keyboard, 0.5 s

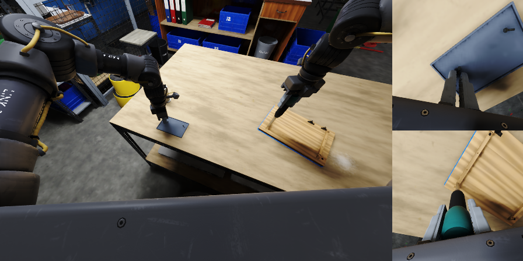R 371 394 384, 0 100 0, 100 0 8, 36. L -166 551 421, 0 100 0, 30 0 -95, 7. Base. Camera 576, 0 84 54, 100 0 0

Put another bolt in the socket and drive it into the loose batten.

R> r17 x35 L> f10 z10
